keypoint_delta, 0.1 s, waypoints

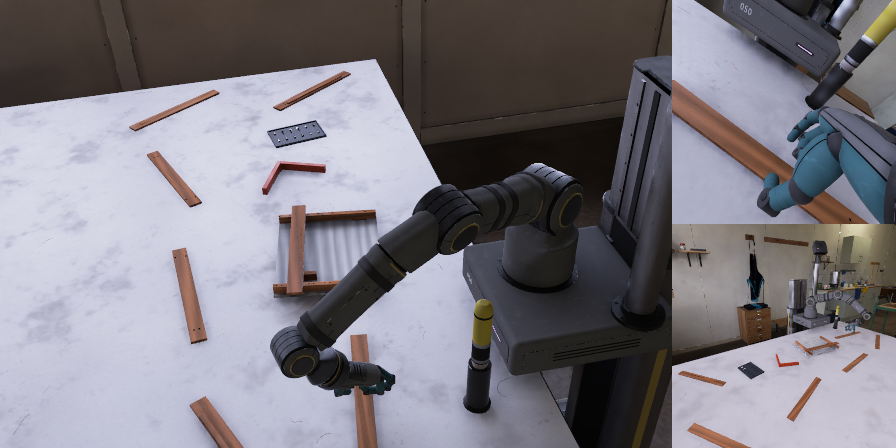R -14 1017 876, -1 97 25, 100 0 6, 30, tips 13 11 91, 13 69 91, 5 37 62. Base. Camera 1802, -4 59 80, 100 6 0

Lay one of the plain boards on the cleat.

R497523508497499503506499499t500500500i501500500m500500500 B500500500
